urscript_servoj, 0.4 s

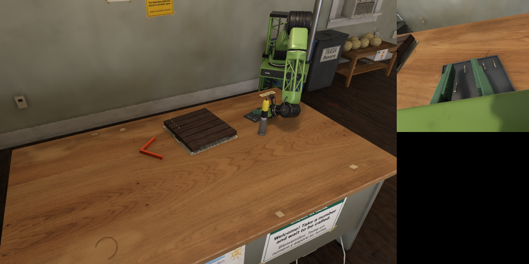R joints -12 57 98 -47 83 -20, 789 -25 34, -40 -83 -39, -90 43 0, 36. Torso joints 569. Base. Camera 2289 223 876, -77 -32 -56, -38 93 -1
servoj([-0.2094, 0.9965, 1.7034, -0.8219, 1.4538, -0.3485])
rq_move(167)
set_torso([0.569])
set_base([0.000, 0.000, 0.0000])

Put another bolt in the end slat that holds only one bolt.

servoj([-0.2054, 1.0001, 1.7014, -0.8174, 1.4530, -0.3460])
rq_move(182)
